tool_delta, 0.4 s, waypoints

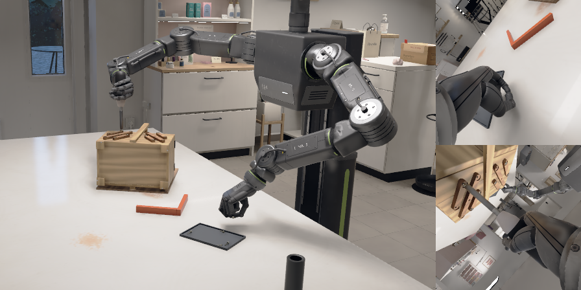R -324 330 1795, -40 17 -90, 91 16 -38, 0, tips 13 38 102, 17 47 104, 5 28 97, -11 39 103, -24 40 91. L 66 603 1462, 0 100 0, 99 0 13, 0, tips 15 -34 89, 16 -45 91, 5 -37 53, -8 -36 47, -18 -35 43. Base. Camera 622, 1 26 97, 100 -4 0

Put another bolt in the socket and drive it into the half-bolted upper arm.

R500500500500500500500t497512495i500491497m500498499l500499500 L504507502500501540500t501496498i500505498m500500500r500501500l500500500 B500500500
